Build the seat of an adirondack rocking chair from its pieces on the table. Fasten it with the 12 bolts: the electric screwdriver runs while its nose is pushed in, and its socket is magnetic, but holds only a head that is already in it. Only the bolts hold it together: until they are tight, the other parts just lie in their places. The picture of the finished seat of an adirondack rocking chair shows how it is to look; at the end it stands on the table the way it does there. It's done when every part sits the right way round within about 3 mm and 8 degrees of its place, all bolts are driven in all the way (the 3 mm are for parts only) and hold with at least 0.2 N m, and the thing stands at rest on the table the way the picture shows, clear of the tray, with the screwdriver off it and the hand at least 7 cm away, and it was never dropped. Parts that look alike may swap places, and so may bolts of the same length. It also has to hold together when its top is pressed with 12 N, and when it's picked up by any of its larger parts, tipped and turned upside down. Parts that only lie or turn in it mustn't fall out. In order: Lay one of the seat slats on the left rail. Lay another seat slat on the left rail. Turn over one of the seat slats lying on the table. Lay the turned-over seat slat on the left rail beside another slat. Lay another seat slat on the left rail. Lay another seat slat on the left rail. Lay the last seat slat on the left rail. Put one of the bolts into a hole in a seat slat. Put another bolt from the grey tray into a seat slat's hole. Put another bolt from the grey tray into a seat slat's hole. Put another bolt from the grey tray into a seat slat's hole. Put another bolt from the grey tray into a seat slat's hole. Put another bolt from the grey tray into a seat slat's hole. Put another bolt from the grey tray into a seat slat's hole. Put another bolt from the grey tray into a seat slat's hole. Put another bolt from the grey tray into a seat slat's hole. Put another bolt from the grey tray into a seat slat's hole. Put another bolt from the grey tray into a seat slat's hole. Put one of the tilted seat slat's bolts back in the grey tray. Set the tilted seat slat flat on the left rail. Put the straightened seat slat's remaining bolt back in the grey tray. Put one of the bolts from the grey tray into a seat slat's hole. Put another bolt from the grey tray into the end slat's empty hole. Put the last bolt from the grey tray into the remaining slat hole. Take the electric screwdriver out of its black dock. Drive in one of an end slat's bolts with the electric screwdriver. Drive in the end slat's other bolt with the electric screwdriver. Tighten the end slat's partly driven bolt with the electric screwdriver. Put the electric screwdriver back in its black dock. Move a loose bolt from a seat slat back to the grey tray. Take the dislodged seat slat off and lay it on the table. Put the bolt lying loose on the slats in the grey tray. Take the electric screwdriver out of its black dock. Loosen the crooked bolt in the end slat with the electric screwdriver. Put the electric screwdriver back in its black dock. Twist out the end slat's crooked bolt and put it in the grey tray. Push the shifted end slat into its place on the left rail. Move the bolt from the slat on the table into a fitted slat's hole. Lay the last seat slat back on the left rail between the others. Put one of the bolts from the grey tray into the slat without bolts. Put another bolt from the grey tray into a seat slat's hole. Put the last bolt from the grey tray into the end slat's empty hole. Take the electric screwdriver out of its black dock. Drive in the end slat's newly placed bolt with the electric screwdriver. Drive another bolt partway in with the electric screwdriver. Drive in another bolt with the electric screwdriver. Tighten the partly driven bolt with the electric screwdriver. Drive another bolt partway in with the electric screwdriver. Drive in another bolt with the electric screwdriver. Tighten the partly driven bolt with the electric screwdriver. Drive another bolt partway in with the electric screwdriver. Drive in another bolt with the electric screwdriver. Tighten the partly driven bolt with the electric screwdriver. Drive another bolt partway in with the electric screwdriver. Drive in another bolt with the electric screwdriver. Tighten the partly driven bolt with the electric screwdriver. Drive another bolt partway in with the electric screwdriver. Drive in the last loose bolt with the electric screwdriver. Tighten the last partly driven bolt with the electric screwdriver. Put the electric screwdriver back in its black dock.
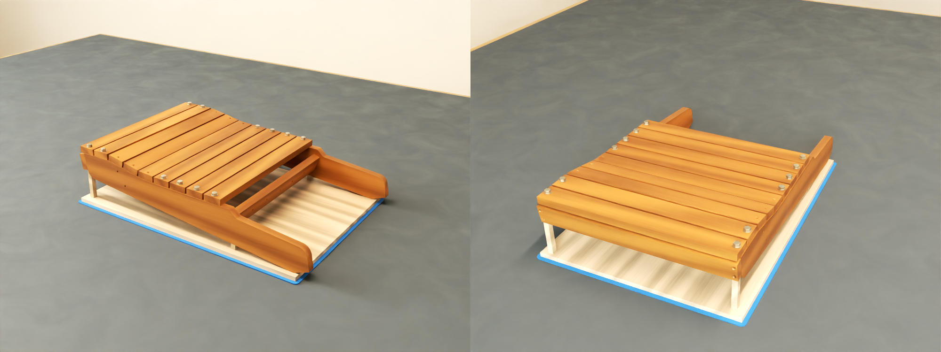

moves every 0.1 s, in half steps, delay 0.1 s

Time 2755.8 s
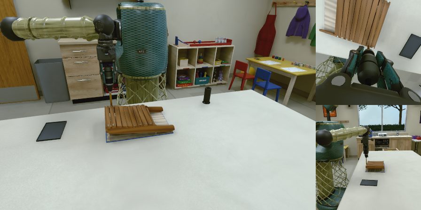C526 R442572474500600500403500474035e327523505

hold
hold
hold
hold
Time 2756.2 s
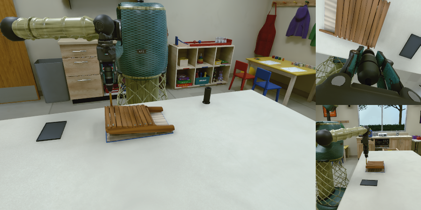C526 R442572474500600500403500474035e327523505

hold
hold
R500502500
R500492500
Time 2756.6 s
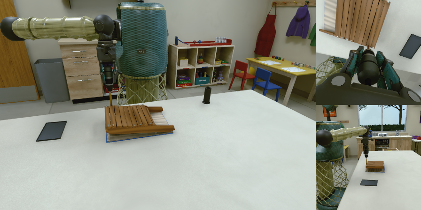C526 R442572474500600500403500474035e327523505

R500484500e500502500
hold
R502492502
hold
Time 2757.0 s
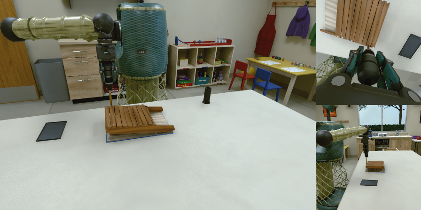C526 R442571474500600500403500474035e327524505

hold
hold
hold
hold
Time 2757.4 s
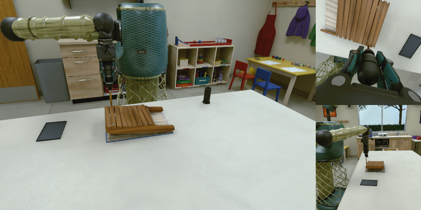C526 R442571474500600500403500474035e327523505

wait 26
R502494498
R505482490
R509472477
R519478451
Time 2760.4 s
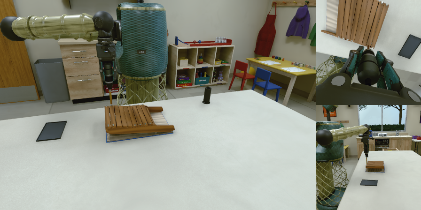C526 R443568472500600500404500474035e327523504

R527490426
R533496412e546502461
R532496410
R532498410
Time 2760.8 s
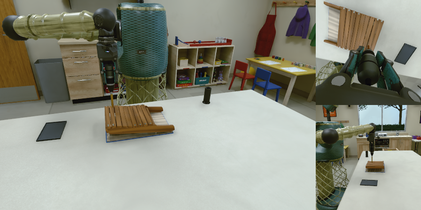C526 R448566456500600501403500474035e335521498

R533498412
R533498412e552504465
R529500418
R522508439
